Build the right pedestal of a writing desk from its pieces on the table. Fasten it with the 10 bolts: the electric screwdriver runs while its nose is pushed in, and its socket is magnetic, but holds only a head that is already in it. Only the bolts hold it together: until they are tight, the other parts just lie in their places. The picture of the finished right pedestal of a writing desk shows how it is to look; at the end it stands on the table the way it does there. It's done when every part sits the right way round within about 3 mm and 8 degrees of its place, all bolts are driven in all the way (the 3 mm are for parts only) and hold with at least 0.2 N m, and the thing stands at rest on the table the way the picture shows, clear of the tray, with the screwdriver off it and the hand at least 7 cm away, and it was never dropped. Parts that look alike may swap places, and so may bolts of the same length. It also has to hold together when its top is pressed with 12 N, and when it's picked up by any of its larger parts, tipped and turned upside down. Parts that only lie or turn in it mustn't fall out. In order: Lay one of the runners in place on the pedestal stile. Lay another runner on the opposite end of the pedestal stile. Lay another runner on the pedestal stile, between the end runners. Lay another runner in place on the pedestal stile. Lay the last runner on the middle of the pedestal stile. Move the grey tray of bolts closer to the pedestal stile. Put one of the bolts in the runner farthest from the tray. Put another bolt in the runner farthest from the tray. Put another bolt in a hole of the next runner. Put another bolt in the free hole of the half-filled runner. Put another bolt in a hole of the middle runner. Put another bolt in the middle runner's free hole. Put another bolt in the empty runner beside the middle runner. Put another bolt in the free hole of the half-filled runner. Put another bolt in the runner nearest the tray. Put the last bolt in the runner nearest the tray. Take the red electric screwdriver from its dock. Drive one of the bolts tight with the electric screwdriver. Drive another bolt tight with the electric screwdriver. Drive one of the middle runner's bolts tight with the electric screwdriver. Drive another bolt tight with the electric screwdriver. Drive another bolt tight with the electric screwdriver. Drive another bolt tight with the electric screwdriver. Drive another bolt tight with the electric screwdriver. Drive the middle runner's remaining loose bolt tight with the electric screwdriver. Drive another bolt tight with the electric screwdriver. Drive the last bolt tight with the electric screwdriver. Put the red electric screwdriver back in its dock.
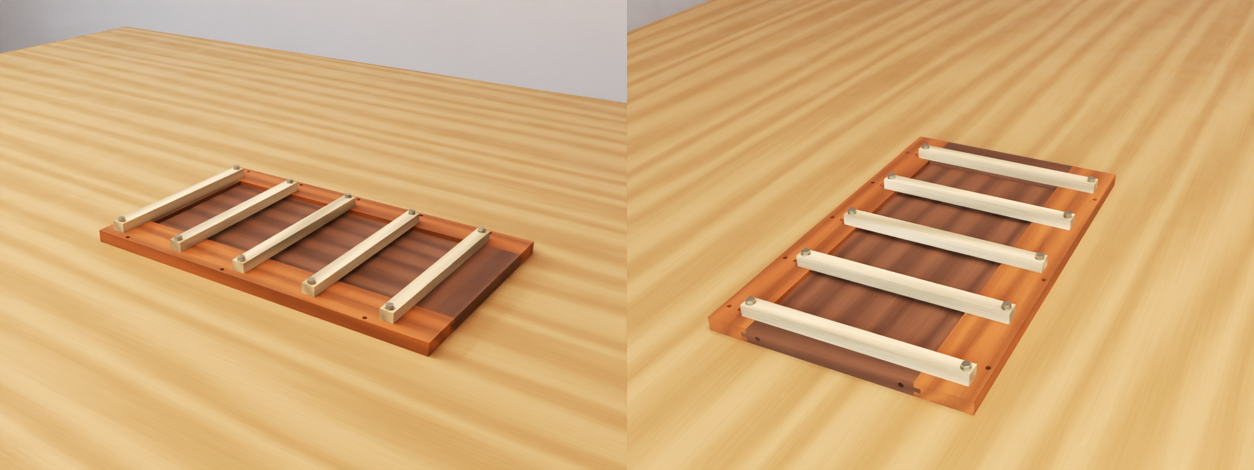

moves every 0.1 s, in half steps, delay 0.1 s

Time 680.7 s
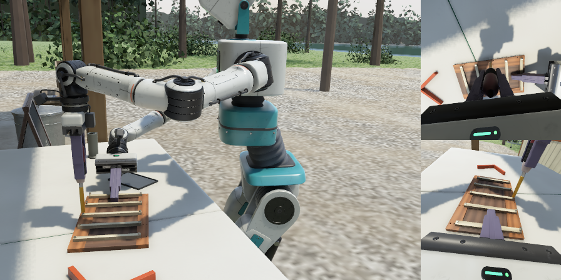C517 R431628515514546412401500485000e467578631 L416600491501600500484500599030e485544466

L498510499
hold
hold
L498502499
L498498499
L498498499
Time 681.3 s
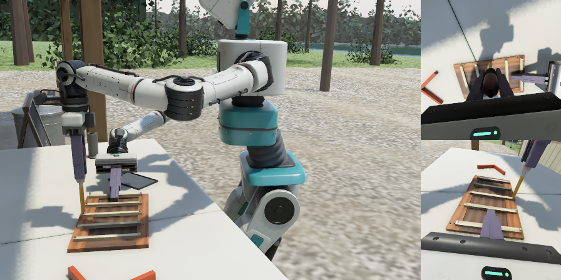C517 R431628515514546412401500485000e467578631 L416600491501600500484501599030e485544466

hold
hold
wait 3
L499500498
L499502498
L498504499
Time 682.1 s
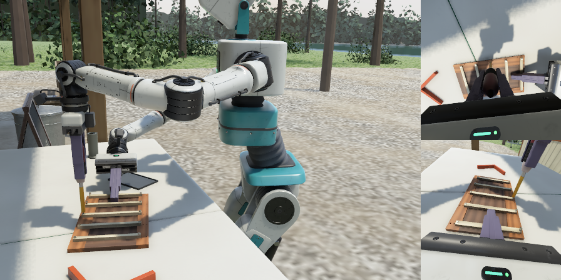C517 R431628515514546412401500485000e467578631 L416600491502600500484500599030e485544466

L498508499
L498510499
L498514499
Le502496499
L498514499
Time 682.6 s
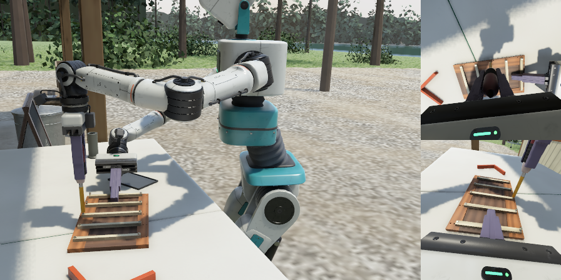C517 R431628515514546412401500485000e467578630 L416601491501600500484501599030e485544466

hold
hold
hold
hold
hold
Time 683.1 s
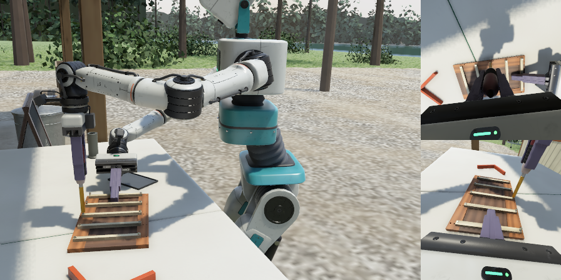C517 R431628515514546412401500485000e468578630 L416601491501600500484501599030e485543466

L499514498
hold
hold
hold
hold
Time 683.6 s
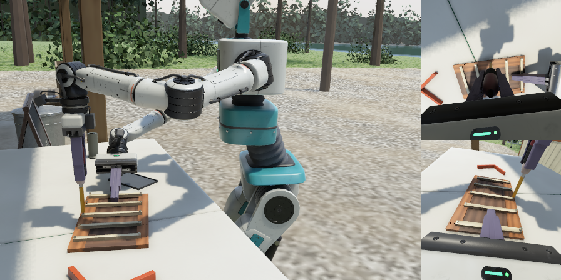C517 R431628515514546412401500485000e467578630 L416601491501600500484500599030e485544466

hold
L498514499
hold
hold
hold
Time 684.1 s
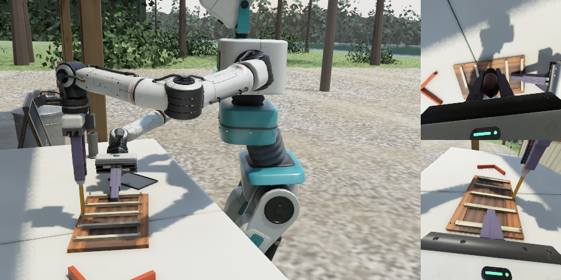C517 R431628515514546412401500485000e467578630 L416601491501600500484501599030e485544466

hold
hold
L498514499
hold
hold
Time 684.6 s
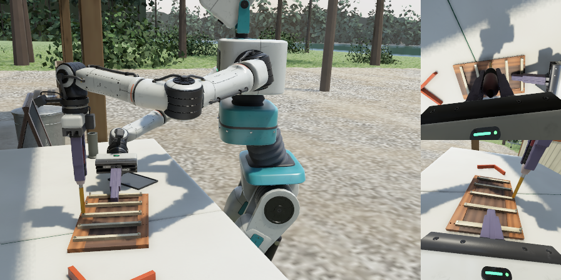C517 R431628515514546412401500485000e467578630 L416602491501600500484501599030e485544466

hold
hold
L499514498
hold
hold
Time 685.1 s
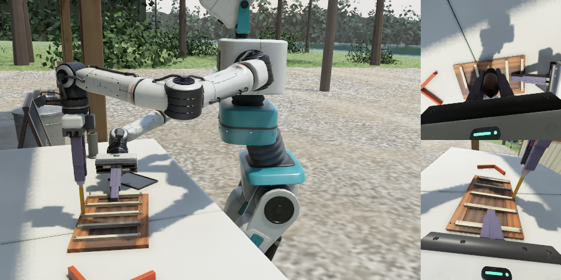C517 R431628515514546412401500485000e467578630 L416602491501600500484501599030e485544466

hold
hold
hold
L498514499
hold
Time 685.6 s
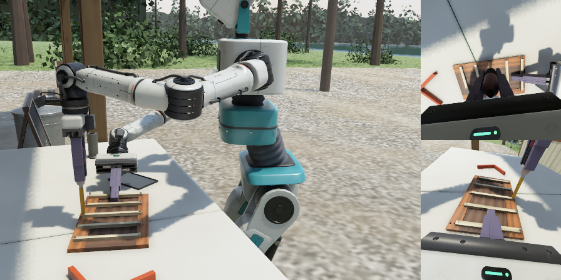C517 R431628515514546412401500485000e467578630 L416602491501600500484501599030e485544466

hold
hold
L499514498
hold
hold
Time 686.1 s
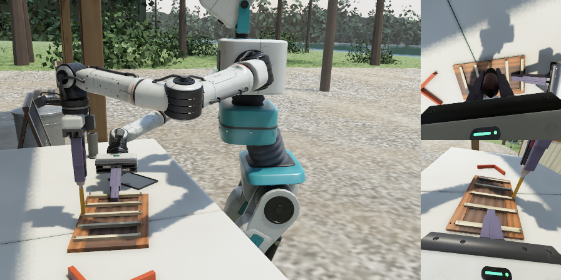C517 R431628515514546412401500485000e467578630 L416602491501600500484501599030e485544466

hold
L498514499
hold
hold
hold
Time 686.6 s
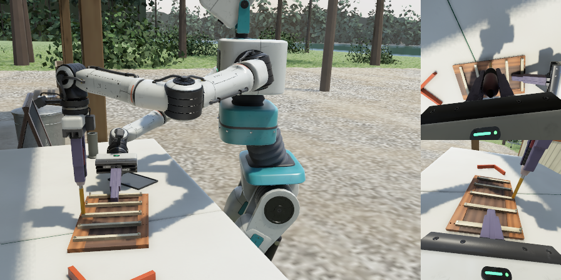C517 R431628515514546412401500485000e467578630 L416602491501600500484501599030e485544466

hold
L499514498
hold
hold
L498514499
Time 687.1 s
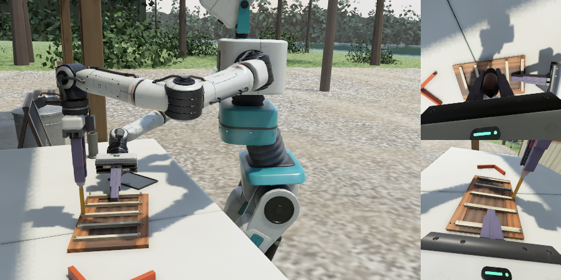C517 R431628515514546412401500485000e467578630 L416602491501600500484500599030e485544466

hold
hold
L499514498
hold
hold
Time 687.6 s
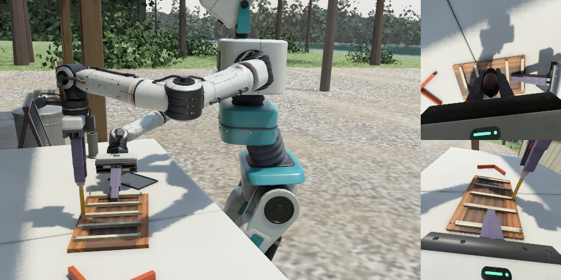C517 R431628515514546412401500485000e467578630 L416602491501600500484501599030e485544466

L498514499
hold
hold
hold
hold
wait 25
